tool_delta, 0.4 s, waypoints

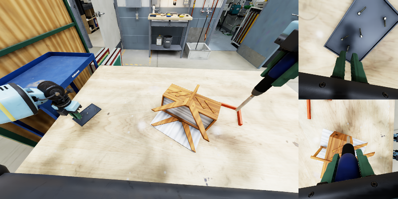R 356 169 238, 0 100 0, -6 0 -100, 34. L -422 502 318, 1 100 0, 99 -1 -12, 12. Base. Head 3 48. Camera 543, 0 74 67, 100 0 0

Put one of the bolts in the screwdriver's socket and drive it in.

R500500499500500500490 L500500510500500500500 B500500500
